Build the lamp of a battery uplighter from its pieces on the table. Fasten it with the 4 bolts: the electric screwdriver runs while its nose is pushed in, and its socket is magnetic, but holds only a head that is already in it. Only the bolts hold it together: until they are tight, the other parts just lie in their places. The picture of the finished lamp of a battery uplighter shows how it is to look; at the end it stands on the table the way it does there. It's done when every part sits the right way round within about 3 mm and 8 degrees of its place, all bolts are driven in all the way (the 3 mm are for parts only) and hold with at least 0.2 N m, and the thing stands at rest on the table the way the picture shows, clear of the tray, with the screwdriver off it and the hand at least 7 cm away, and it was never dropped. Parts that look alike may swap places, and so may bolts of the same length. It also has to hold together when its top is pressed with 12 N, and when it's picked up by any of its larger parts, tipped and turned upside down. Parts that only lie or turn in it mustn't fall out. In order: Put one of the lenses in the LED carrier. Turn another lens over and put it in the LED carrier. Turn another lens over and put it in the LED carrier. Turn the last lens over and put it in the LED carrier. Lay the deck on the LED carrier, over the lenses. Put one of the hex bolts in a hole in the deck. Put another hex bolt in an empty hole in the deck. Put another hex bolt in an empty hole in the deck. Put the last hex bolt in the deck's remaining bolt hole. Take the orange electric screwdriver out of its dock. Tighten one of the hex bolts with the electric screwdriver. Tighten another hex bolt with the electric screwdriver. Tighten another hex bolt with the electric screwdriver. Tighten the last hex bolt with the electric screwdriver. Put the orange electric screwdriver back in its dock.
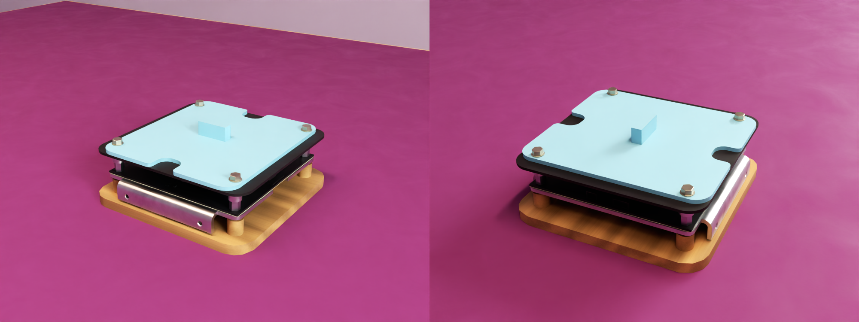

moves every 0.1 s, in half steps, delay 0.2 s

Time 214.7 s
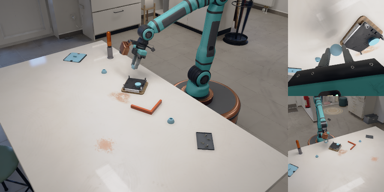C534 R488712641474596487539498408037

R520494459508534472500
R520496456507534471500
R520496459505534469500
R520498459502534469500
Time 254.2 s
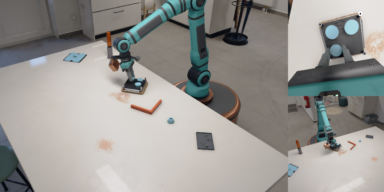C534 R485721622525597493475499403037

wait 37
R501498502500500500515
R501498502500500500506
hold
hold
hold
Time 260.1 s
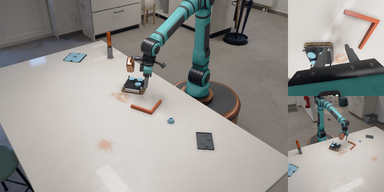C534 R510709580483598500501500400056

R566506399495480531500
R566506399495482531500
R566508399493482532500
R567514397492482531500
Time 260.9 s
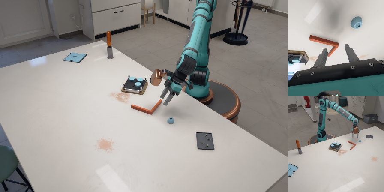C534 R532714545450586488523499403056

R534534444493490516500
R522528468495494510500
R511520485498496504500
R505510496
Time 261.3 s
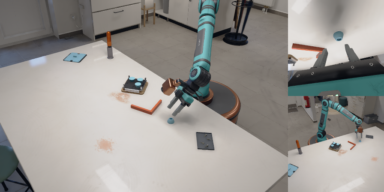C534 R540721531440578480531499405056

hold
hold
hold
hold
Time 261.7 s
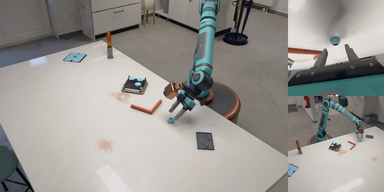C534 R541722531440578479532499405056

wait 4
R500498503498500504500
R496502501497500508500
R492508499494500518500
R487514498491500526500
R486520496489500530500
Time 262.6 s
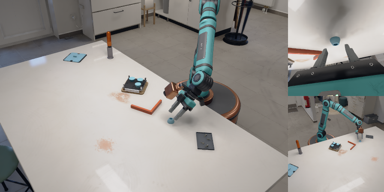C534 R540723531438575478532499405056

R489522496491500529500
R493522498493500522500
R497518500496500514500
R500512503497500508500
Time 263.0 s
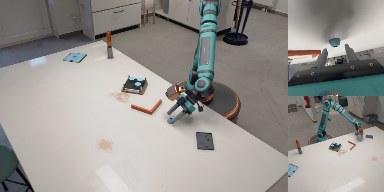C534 R538727530425561475532500405056

hold
hold
hold
hold
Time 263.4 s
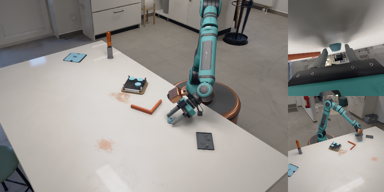C534 R538729530423558474532499405056

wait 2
R501498502
R501500502
R501502502
R501502502
R501502502
R501502502
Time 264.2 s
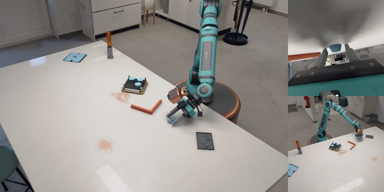C534 R538730530423558474532499405056

R500502503
R501496502
hold
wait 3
R500498503500500500475
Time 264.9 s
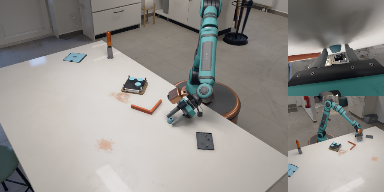C534 R538730529423558474532499405056

hold
hold
R501496502
hold
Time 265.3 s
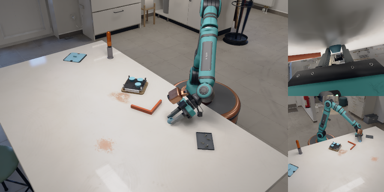C534 R538730529423558474532499405037

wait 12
R501494502
R501490502
R501484502502500496500
R501482502502500490500
R500480503506500482500
R500482503508500475500
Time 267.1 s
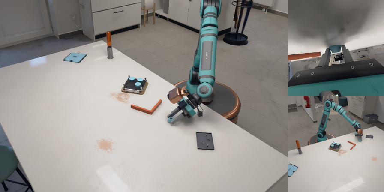C534 R538729529424559474532500405037

R497486503511500467500
R498490501513500463500
R497492500513500460500
R499492498515500459500
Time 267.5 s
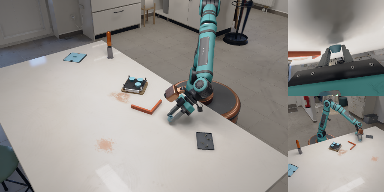C534 R537726530434572478532499405037

R497492500515500459500
R498492501513500457500
R500492503512500458500
R501492502512500458500
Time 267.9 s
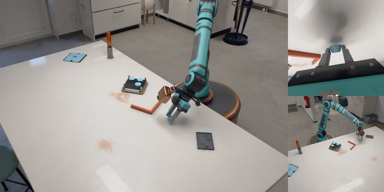C534 R536725529458590486531500405037

R501494502515500459500
R500494500515500459500
R501494502515500459500
R501494502515500459500
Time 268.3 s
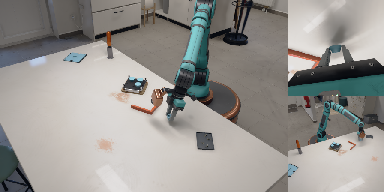C534 R536724529482598493531499405037

R503492503515500459500
R501492502513500457500
R501494502513500457500
R501496502515500459500
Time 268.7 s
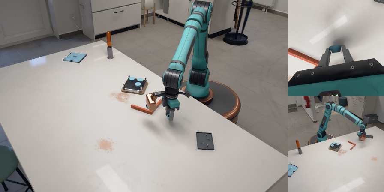C534 R536724529505600501531499405037

R501500502515500459500
R501504504513500460500
R501508504511500464500
R501508504511500470500
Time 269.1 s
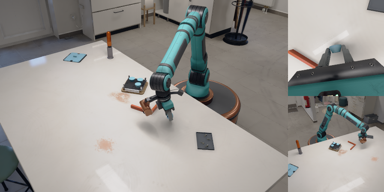C534 R536723529530595509531499405037

R503506503507500478500
R501504502505500485500
R501500502
R501500502
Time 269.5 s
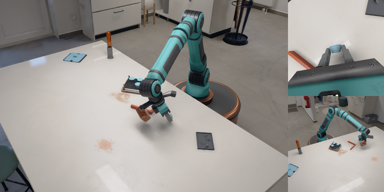C534 R536725529548587515531499405037

hold
hold
hold
hold
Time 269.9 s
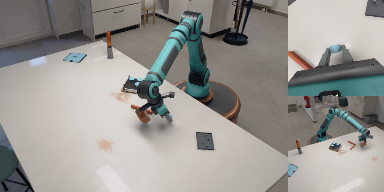C534 R536726529549586515531499405037

R501498502
R501500502
R501502502
R501502502
R501502502
R500502503
R500504503
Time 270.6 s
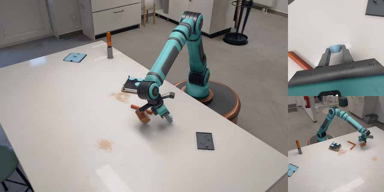C534 R536727529549586515531499405037

R501504502
R501504502
R501502502
R501502502
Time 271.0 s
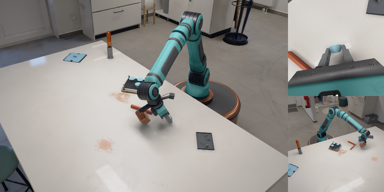C534 R536728529549586515531499405037

R501496502
hold
hold
hold
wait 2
